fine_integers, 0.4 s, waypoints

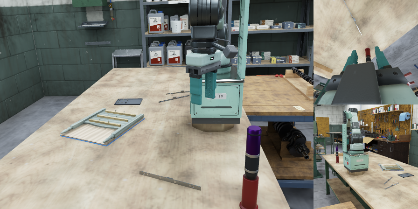R 56 464 1041, 0 0 -100, -59 -81 0, 54. Camera 81 1213 1284, 13 -93 -33, -99 -12 -5
5648,46390,104051,29865,-9693,17,5416

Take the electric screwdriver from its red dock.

-1420,52346,103712,31304,-2454,4,5416
